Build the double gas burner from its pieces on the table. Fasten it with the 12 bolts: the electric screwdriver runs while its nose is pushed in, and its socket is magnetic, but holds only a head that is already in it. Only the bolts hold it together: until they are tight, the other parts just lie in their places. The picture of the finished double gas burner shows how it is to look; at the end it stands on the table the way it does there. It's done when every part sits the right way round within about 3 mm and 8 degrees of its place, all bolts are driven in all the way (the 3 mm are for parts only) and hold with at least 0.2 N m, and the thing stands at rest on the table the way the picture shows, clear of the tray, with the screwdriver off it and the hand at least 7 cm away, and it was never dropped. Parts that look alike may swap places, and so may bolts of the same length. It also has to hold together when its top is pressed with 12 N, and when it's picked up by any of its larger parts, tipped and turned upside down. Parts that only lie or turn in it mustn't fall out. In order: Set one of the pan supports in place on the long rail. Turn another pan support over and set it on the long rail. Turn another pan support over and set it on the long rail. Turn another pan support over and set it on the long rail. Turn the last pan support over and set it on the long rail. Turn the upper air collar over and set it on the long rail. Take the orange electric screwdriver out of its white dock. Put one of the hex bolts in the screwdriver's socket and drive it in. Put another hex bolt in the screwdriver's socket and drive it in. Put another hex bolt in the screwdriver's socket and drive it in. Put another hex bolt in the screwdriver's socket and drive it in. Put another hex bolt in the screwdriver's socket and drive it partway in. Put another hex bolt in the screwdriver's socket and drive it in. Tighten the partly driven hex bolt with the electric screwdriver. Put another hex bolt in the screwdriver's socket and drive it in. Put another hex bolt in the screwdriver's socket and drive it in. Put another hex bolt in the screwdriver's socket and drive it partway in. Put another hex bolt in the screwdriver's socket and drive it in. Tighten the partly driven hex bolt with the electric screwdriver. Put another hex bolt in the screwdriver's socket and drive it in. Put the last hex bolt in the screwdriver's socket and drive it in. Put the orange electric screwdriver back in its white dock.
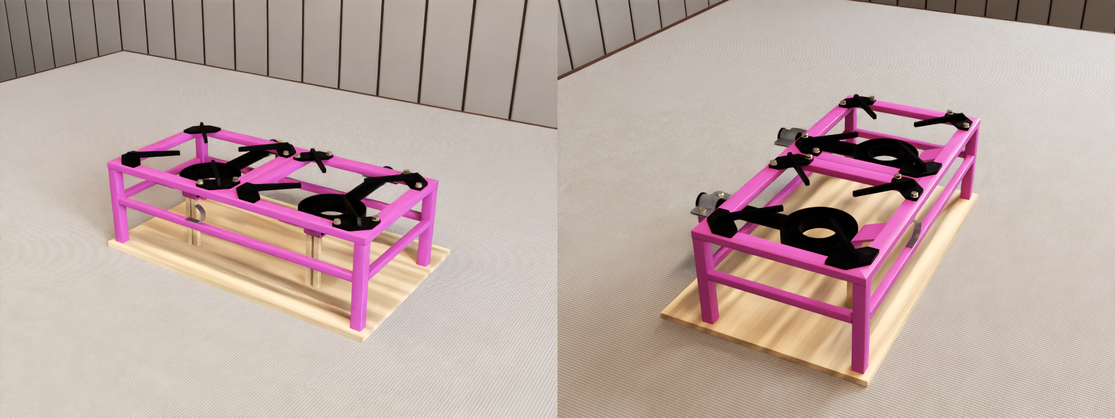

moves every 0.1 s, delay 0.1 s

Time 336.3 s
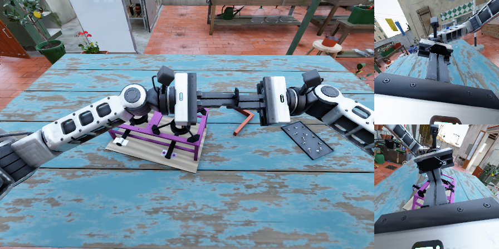C550 R523559318400504501499450586002e616560256 L526554315600499500501551414002e408568281 E500550

hold
hold
R500500500500500500518
L500500500
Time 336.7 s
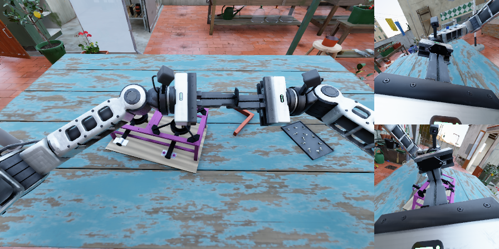C550 R523559318400504501499450587002e616560256 L526554315600499500501551414002e411573279 E500550

hold
hold
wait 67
R502500500 L498500500
R505500500 L494500500500500501500
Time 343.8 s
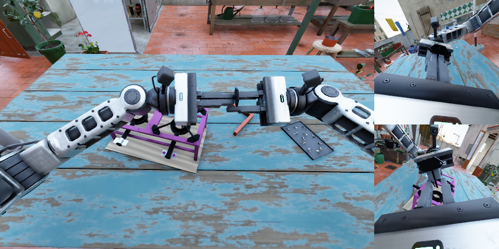C550 R523559318400504501499450586020e616560256 L526554315600499501501551414002e411573278 E500550

R512500499501500500500 L487503501501500504500
R518501498503500499500e503501490 L480506502503500509500
R526505499507499496500 L472510503506501517500
R532509500512499492500 L465515504508502524500
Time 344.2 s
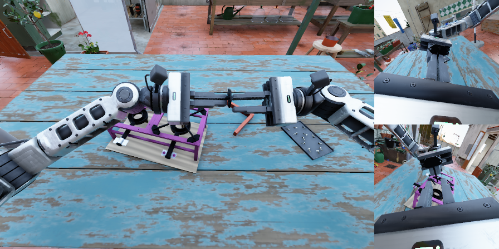C550 R528559318400505501499448585020e618560253 L521555315600505501498553415002e406570278 E500550

R539512501519498488500 L461519506509503530500
R544516501524496485500 L459521507510505533500
R547519501527493483500 L458520509510506535500
R548520500529491482500 L457520510509507536500
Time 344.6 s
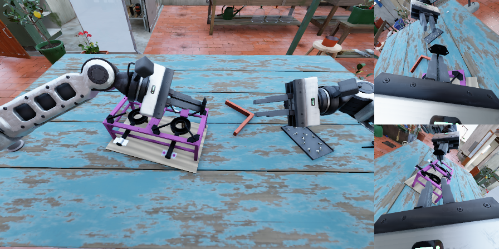C550 R545564318402521502486429569020e622554249 L505563317589545500471558424002e396554281 E500550

R548520500529489482500 L456519510508508536500
R547520501528488482500 L455519509507509535500
R548520501527486481500 L455519508506510535500e507474513
R549520500526484481500 L455518508505510535500
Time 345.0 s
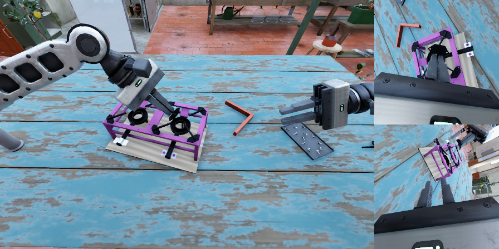C550 R565573318411545501458415531020e624549246 L486571321555584500436542435002e395541286 E500550

R549519500525482481500 L460517507503510532500
R548519500524480481500 L467516505501509527500
R548518501523479482500e502491503 L477515504501507520500
R549519502521477482500 L486513503501504512500
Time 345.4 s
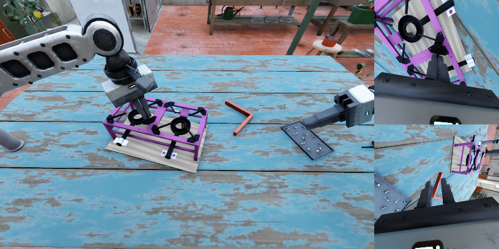C550 R586581318426567501433427486020e625546245 L468578324512599500416510447002e399534290 E500550

R549520503520476481500 L493511501500502506500
R549521503518475481500 L497508500
R549519501516474481500 L500505499
R549518500515472482500
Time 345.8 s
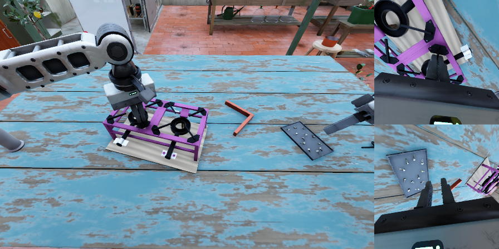C550 R607589319446584500430455444020e625545247 L464583325500600500413500451002e401534291 E500550

R550518500513471482500 L500500500
R550517501511471481500
R550517501509470481500
R551518502507470482500
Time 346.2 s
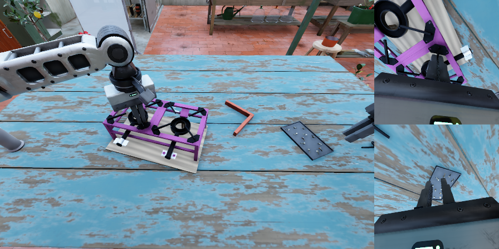C550 R629597319469595500453485413020e625545250 L464584325500600500413500451002e401534291 E500550

R547517503505472483500
R540515503504475485500
R529510502502481489500
R519506501501488492500
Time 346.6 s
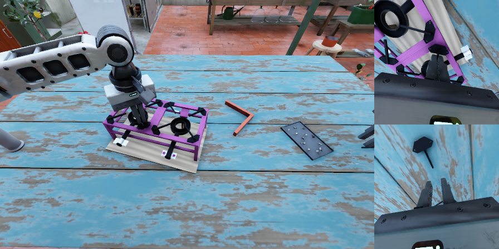C550 R649603319493600499491498400020e623546254 L464584325500600500413500451002e401534291 E500550

R510504502501493495500
hold
hold
hold
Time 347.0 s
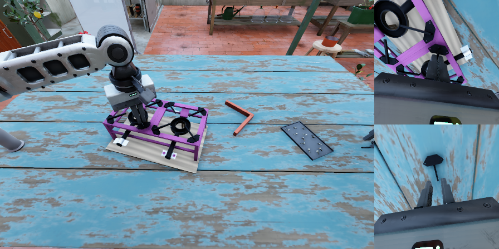C550 R654605319500600500503500400020e623546255 L464584325500600500413500451002e401534291 E500550

hold
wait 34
L500503500
L499507501
L499508501
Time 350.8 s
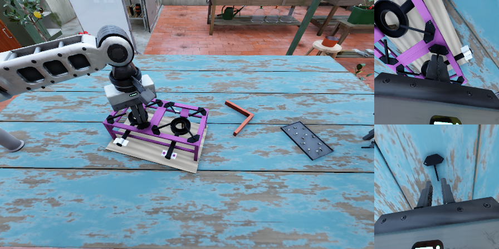C550 R654605319500600500503500400020e623546254 L464584325500600500413500451002e401534291 E500550

L500506500
hold
hold
R500500500
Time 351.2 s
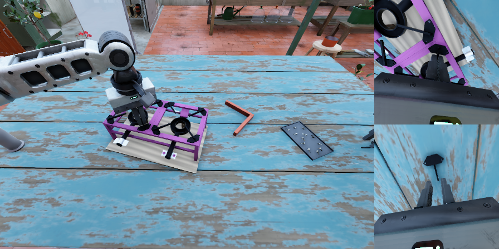C550 R654605319500600500503500400020e623546255 L464586325500600500413500451002e401535291 E500550

hold
Le501507500
L500502500
hold
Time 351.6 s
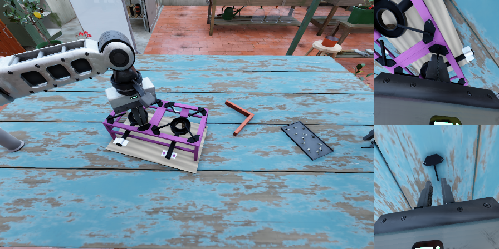C550 R654605319500600500503500400020e623546254 L464586325500600500413500451002e401536291 E500550

hold
hold
hold
hold
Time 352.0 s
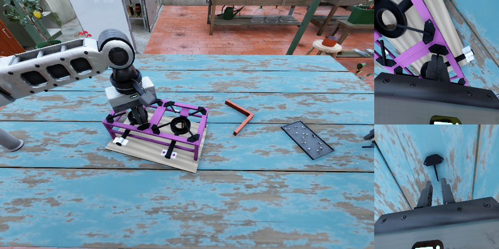C550 R654604319500600500503500400020e623546254 L464585325500600500413500451002e401536291 E500550

hold
hold
hold
hold
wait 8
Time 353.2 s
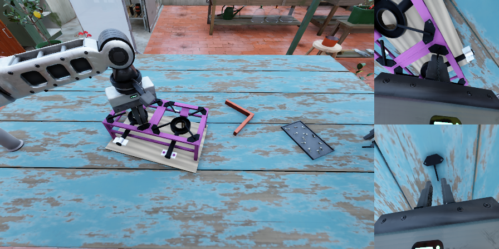C550 R654604319500600500503500400020e623546254 L464585325500600500413500451002e401536291 E500550

hold
hold
hold
hold
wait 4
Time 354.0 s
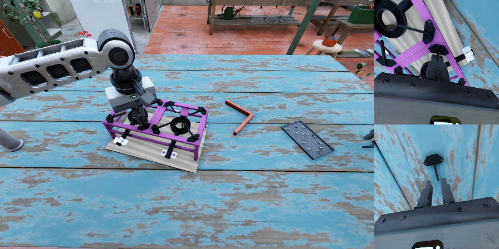C550 R654604319500600500503500400020e623546254 L464585325500600500413500451002e401536291 E500550

hold
hold
hold
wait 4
L500502500500500500514
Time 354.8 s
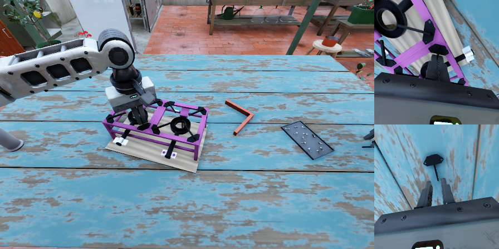C550 R654604319500600500503500400020e623546254 L464585325500600500413500451002e401536291 E500550

L500502500500500500512
hold
hold
hold
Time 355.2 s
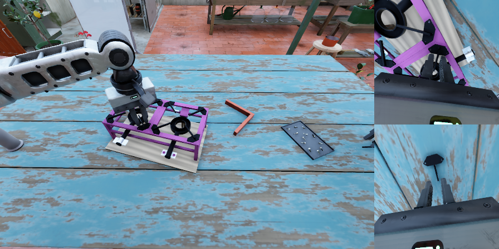C550 R654604319500600500503500400020e623546254 L464586325500600500413500451014e401536291 E500550

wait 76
R500503499
R500507499
R500512499
R500515499
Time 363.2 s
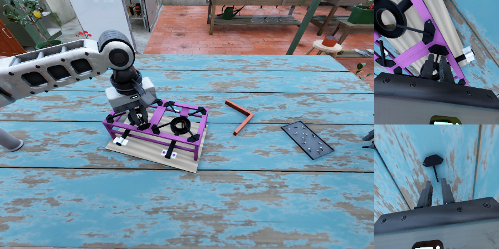C550 R654606319500600500503500400020e623546254 L464586325500600500413500451014e401536291 E500550

R500513499
R500508499
R500504499
R500502500500501500480
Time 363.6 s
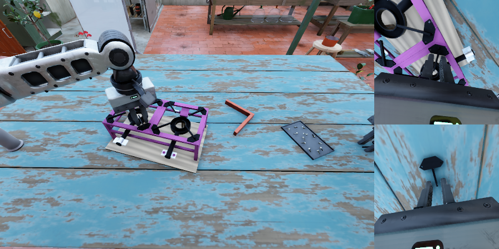C550 R654611319500600500503500400020e622548254 L464586325500600500413500451014e401536291 E500550

hold
hold
hold
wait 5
Re497506501
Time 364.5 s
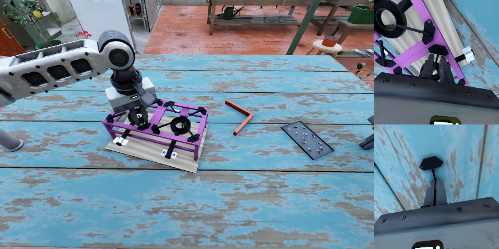C550 R654611319500600500502500400002e622548255 L464586325500600500413500451014e401536291 E500550

hold
hold
hold
hold
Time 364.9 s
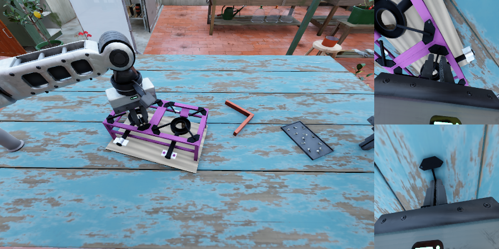C550 R654611319500600500502500400002e622550255 L464586325500600500413500451014e401537291 E500550

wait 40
R500501500 L500499500
R500498500 L500496500
R498493500500499501500 L501492501500501500506
R493486499500499502500 L504488500500505498500
R485481499500498505500 L507486499500510494500
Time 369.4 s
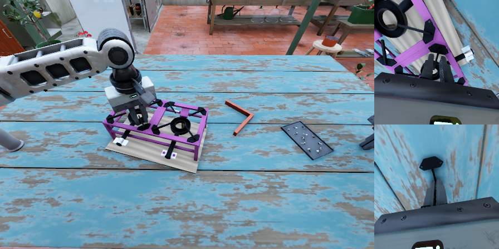C550 R654610319500600500502500400002e622549254 L464585325500600500413500451021e401536291 E500550

R475478499500497509500 L511485498501516490500
R465476500500496513500 L517486499502522487500
R456478500500495516500 L522488499504527484500
R449480501500495518500 L524489499507529481500
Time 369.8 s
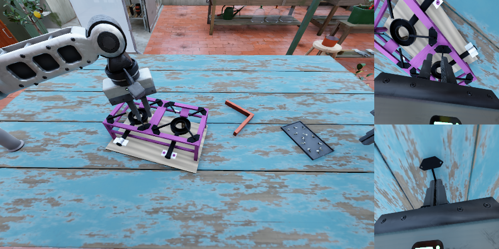C550 R644601318488599500506501400002e624547252 L469578325513599500405513472020e399535290 E500550

R446479501501495518500 L524489499509530481500
R446477501501494518500 L524489499511530481500
R448476501502494519500 L525488499513529481500
R448476501502495520500 L524488499515528481500
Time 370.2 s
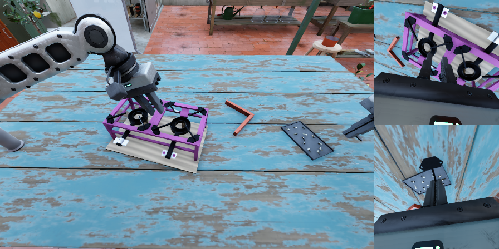C550 R622592319464593499514504401002e624547250 L479573325540592500410539517020e397539288 E500550

R448476500502495519500 L524488499517527481500
R448476500503495519500e498506499 L524488499519526481500
R448477501503495519500 L524488499521524481500
R448477501504496519500 L524487499523523480500
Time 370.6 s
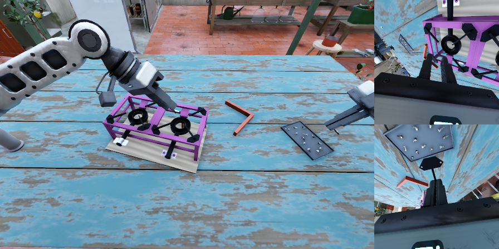C550 R600582319440580499519513403002e623550249 L490568324564577500439551560020e397545285 E500550

R448477500504496519500 L523487499524521481500
R449477499504496519500 L522486499525519481500
R450476499504497519500 L522486499527517481500
R450475500504497519500e491517503 L522486500528515481500e508521495
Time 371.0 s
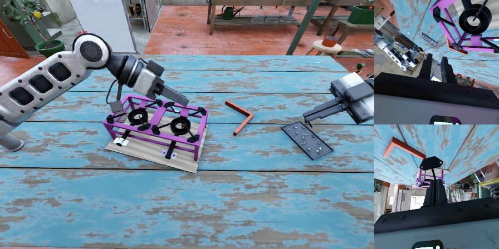C550 R578572319421561498520524405002e621556250 L500562324583555500476536590020e398553283 E500550

R450475500505497518500 L522486499529513481500
R450475500505497518500 L522486500530511481500
R450475501505498519500 L522486499531509481500
R450475501505499519500 L521486499531507481500
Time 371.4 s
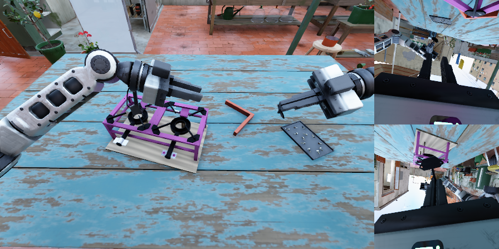C550 R556562319408538498517535408002e615564252 L509556324596529501500498600020e403563281 E500550

R451475502505499518500 L518488499528505483500
R453476502506499518500 L514490499523502486500
R459480501505500516500e477519508 L510493499516501490500
R467484500504500513500 L506496500510500494500
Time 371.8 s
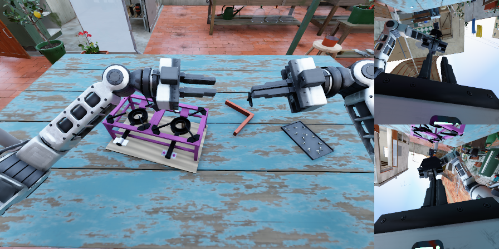C550 R535551320401512498508545411002e605575257 L517551323600505501501458591020e412575277 E500550

R478488500503500509500 L503498500
R487492500502500505500
R494497500
R499499500500500501500
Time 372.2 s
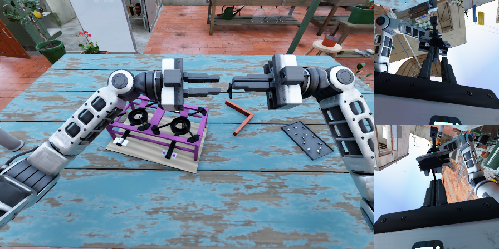C550 R524546320400498498501550413002e598579259 L518550323600499501499450587020e415577276 E500550

hold
hold
hold
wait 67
L503501499
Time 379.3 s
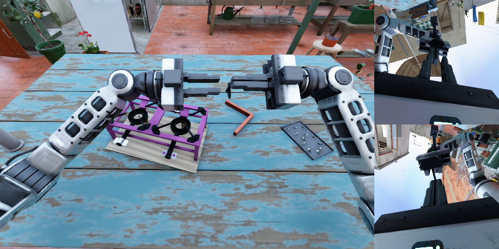C550 R524545320400497498500550413002e598580259 L518550323600500501499450587020e415577276 E500550

L508502499500501500500
L512502499
L514502499
L512501500
